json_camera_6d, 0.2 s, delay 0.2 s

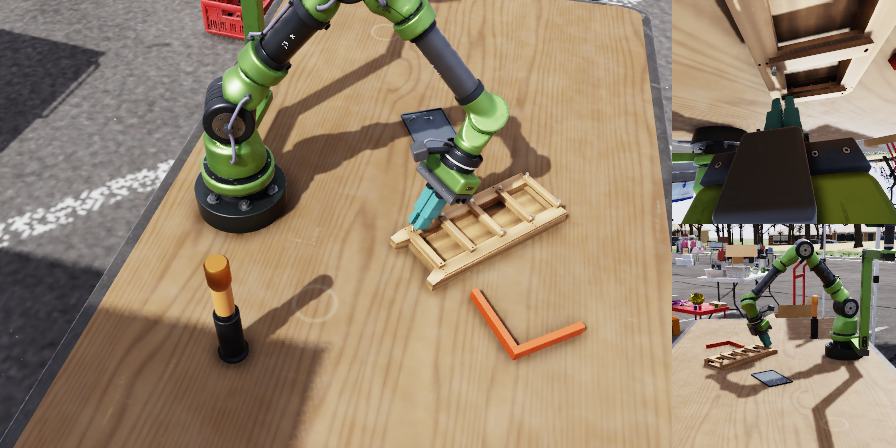R 148 -7 1133, -42 76 50, 52 65 -55, 6. Camera 888, 1 -67 -74
{"arm": {"position": [0.148, -0.007, 1.133], "rotation": [0.740, -0.028, 0.672, 0.524, 0.650, -0.550], "gripper": 0.006}}

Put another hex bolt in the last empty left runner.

{"arm": {"position": [0.148, -0.003, 1.137], "rotation": [0.740, -0.028, 0.672, 0.524, 0.650, -0.550], "gripper": 0.005}}
